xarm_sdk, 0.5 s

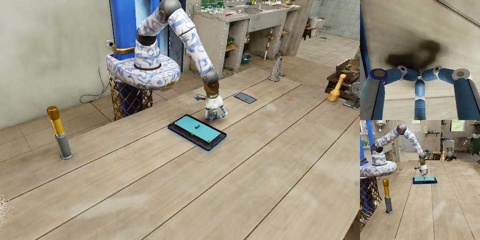R 537 86 11, 5 29 -96, 18 94 29, 9, tips 0 -13 132, 11 6 132, -11 6 132. Base. Camera 1141 -741 679, -60 56 -57, 67 75 4
arm.set_servo_cartesian([536.7, 85.9, 10.7, 162.9, -0.6, 169.1])
arm.set_gripper_position(56)
arm.move_thumb(0.0, -12.7, 132.4)
arm.move_index(11.1, 6.2, 132.3)
arm.move_middle(-10.8, 6.2, 132.2)
base.move(0.0, 0.0, 0.0)

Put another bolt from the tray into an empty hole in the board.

arm.set_servo_cartesian([535.2, 84.6, 7.6, 171.0, -0.4, 169.0])
arm.set_gripper_position(76)
arm.move_thumb(0.0, -14.7, 132.4)
arm.move_index(12.7, 7.0, 132.2)
arm.move_middle(-12.7, 7.1, 132.1)
